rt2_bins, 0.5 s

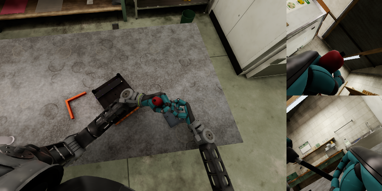R 436 -38 124, -3 98 -21, 93 11 36, 0, tips 17 41 106, 19 54 107, 7 45 62, -10 43 56. L 341 -30 287, -54 -82 19, -77 39 -51, 0, tips 35 -62 103, 20 -36 71, 6 -35 70, -9 -31 64. Base. Camera 211 22 740, 33 14 -93, 40 -92 0

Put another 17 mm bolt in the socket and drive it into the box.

0 126 126 127 108 160 187 255 128 128 128 128 128 128 128 128 128 128 128 128 128 128 128 128 128 128 255 128 128 128 128 128 128 128 128 128 128 128 128 128 128 128
